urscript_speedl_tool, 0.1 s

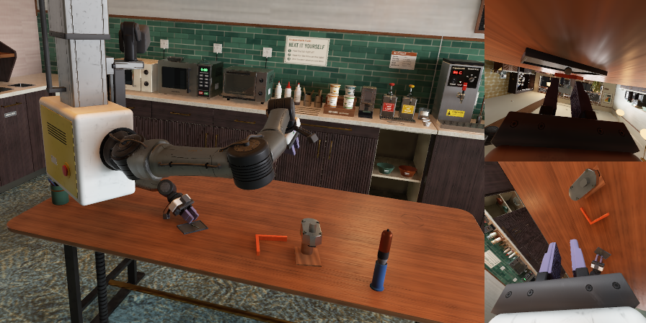R 188 397 1312, 31 82 48, -45 57 -69, 20. L -167 823 1598, 70 56 -44, 53 0 85, 23. Base. Camera 867, 2 33 94, 100 -6 0

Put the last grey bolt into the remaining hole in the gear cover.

speedl(in_tool([0.000, 0.000, 0.000, 0.00, 0.00, 0.00]), a=5) # right
rq_move(201) # right
speedl(in_tool([0.021, 0.000, 0.014, 0.00, 0.00, 0.00]), a=5) # left
rq_move(191) # left
set_base([0.000, 0.000, 0.00])
